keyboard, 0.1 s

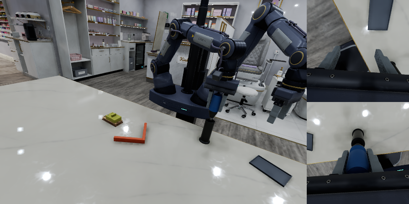R 272 253 530, 0 100 0, -82 0 58, 37. L 503 260 485, -1 100 0, -88 -1 -48, 74. Base. Camera 1192, 3 43 90, 100 -8 0

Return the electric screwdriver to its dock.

R> f5 x37
